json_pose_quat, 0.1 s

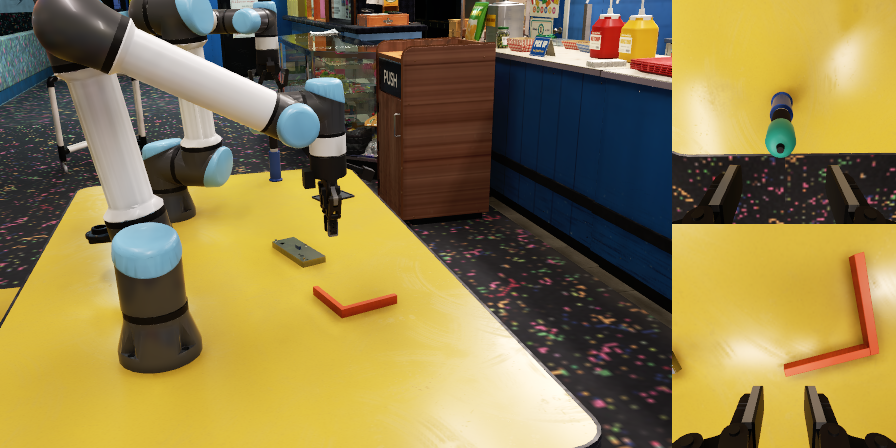R 421 -247 161, 1 0 -100, 0 -100 0, 29. L 413 723 302, 0 -1 -100, -100 1 0, 58. Camera 168 -1567 618, 19 93 -32, 98 -21 -3
{"right": {"position": [0.421, -0.247, 0.161], "rotation": [0.000, 1.000, 0.001, 0.004], "gripper": 0.029}, "left": {"position": [0.413, 0.723, 0.302], "rotation": [0.004, 0.705, -0.710, 0.001], "gripper": 0.058}}

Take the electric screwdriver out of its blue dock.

{"left": {"position": [0.414, 0.734, 0.286], "rotation": [-0.001, 0.707, -0.707, -0.002]}}
